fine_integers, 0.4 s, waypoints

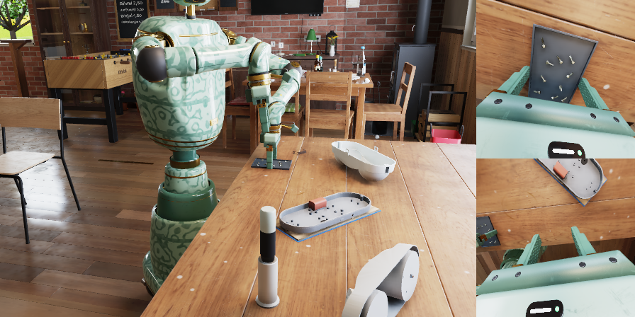R 489 -251 246, 15 0 -99, 37 -93 6, 60. L 369 69 17, -1 0 -100, 25 -97 0, 96. Base. Camera 978 -1312 542, -46 83 -32, 88 48 -2
48938,-25080,24633,30470,5928,2236,6003,36866,6880,1705,31155,3977,-143,9581,0,0,0

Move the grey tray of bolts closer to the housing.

48896,-25073,24660,30469,5927,2242,6003,36770,6886,1557,31139,4112,-150,8600,9,12,3
